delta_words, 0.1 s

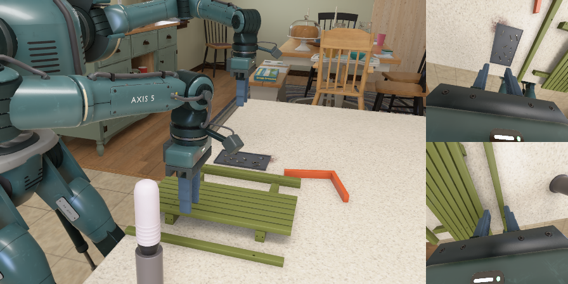R -34 362 624, 0 100 0, -29 0 -96, 30. L 87 281 1044, 0 100 0, -29 0 -96, 34. Base. Camera 452, 1 36 93, 100 -2 0

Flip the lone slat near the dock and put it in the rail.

R right 15 down 44 near 12 tipright 1 open 10 L right 0
